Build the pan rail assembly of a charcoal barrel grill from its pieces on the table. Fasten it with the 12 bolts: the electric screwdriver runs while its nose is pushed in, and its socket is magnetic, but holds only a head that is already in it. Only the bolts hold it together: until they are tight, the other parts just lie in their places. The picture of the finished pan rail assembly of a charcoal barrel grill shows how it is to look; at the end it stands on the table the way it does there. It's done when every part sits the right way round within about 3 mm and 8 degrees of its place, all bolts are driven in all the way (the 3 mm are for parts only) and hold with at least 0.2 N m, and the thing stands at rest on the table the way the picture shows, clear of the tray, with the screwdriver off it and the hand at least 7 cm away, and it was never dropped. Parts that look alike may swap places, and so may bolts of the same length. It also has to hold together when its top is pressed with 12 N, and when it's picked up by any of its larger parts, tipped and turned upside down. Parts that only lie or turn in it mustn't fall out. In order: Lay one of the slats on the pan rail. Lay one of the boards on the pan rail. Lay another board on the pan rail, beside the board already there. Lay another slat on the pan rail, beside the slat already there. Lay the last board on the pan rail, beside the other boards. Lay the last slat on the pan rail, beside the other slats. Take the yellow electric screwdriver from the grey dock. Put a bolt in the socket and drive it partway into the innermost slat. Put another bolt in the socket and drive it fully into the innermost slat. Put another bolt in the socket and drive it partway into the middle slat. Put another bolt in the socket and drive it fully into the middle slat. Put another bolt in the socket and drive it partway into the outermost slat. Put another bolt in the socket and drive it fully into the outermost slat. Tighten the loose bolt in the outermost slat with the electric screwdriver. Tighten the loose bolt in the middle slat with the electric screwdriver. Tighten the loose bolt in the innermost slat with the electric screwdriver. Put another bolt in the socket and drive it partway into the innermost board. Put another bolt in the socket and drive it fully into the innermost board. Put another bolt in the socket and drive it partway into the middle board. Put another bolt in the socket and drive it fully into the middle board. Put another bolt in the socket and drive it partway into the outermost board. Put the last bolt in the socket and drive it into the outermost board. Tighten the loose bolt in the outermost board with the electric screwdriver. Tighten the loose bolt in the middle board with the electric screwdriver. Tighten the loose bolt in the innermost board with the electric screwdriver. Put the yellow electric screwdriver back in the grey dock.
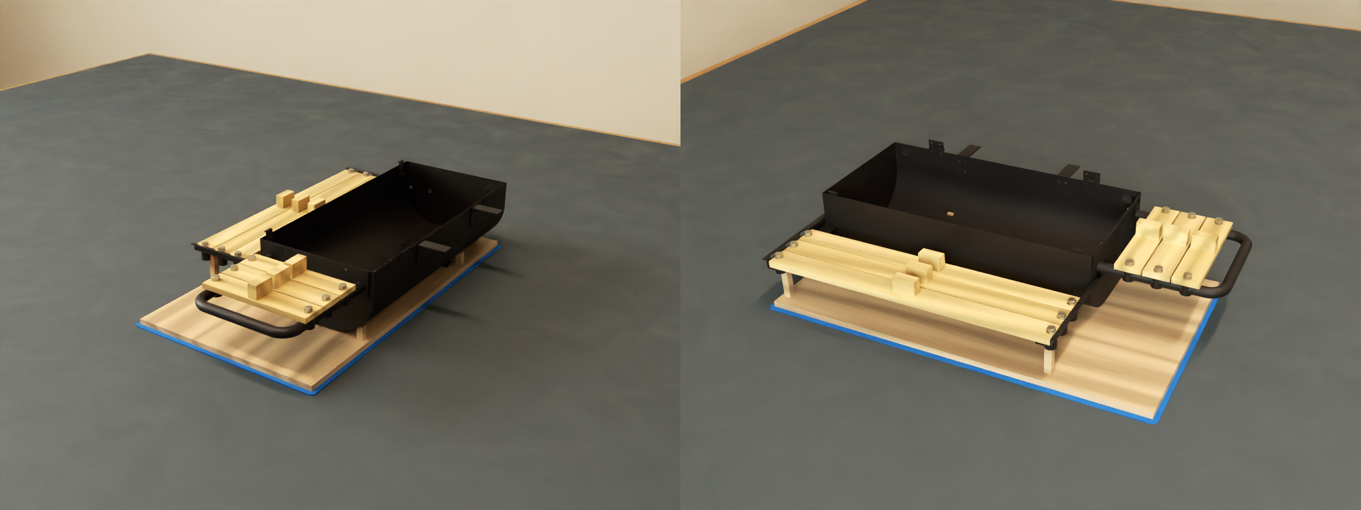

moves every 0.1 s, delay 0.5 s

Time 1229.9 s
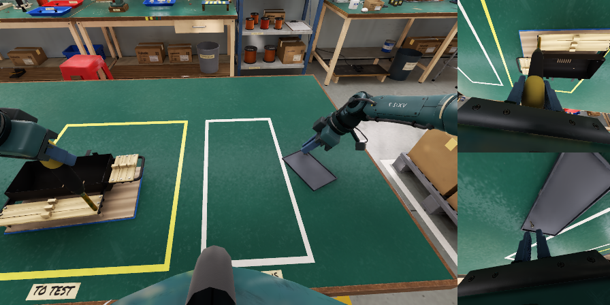C545 R564629382455588518459498409012e600545307 L420581323503589545400499508035e370542243

hold
hold
L499501500
L499499500
L499499500
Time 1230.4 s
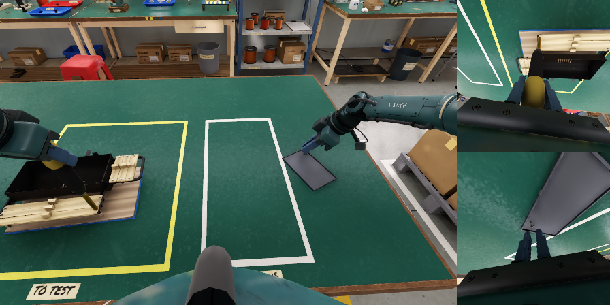C545 R564629382455588518459498409012e600545307 L420582323503589545400499508035e370543243

hold
L500500500
hold
hold
hold
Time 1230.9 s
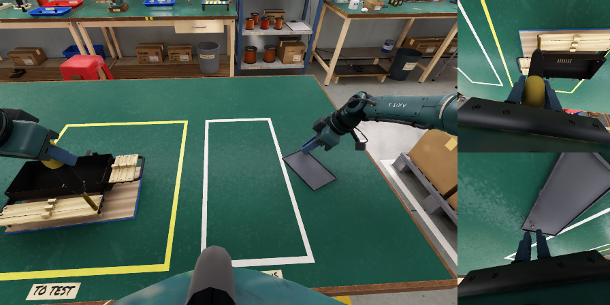C545 R564629382455588518459498409012e600545307 L420581323503589545400500508035e370543243

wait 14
L500501500
L500504500
L500505501
hold
hold
hold
hold
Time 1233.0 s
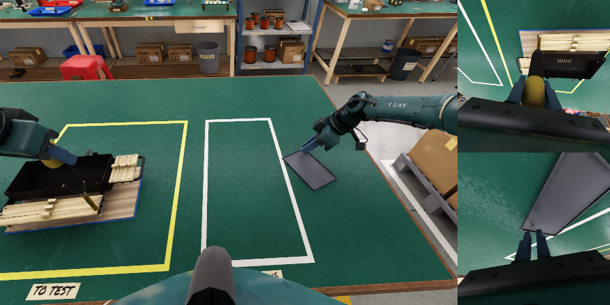C545 R564629382455588518459498409012e600545307 L420581323503589545400500508035e370543244

hold
hold
hold
hold
hold
